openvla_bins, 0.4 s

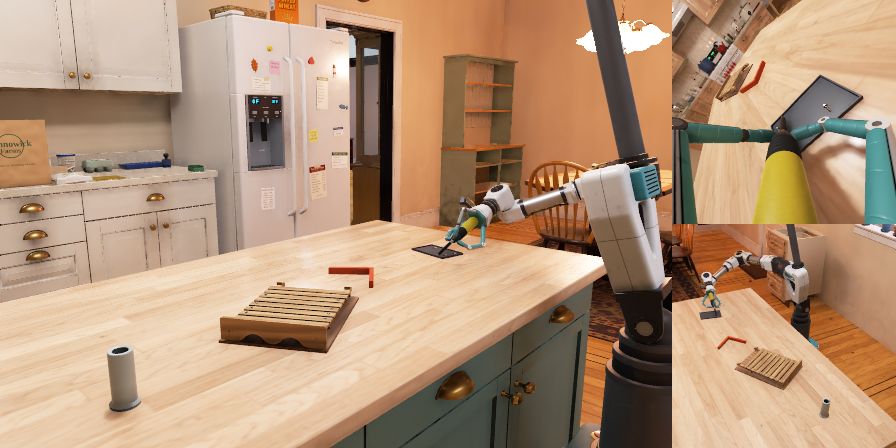R 380 67 1726, -71 56 -42, 25 77 59, 20, tips 0 -17 166, 15 7 166, -13 7 166. Base. Camera 446, -1 -98 -20

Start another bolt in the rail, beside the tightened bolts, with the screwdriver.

127 127 127 124 130 126 8 128 128 128 128 128 128 128 128 128 128 128 128
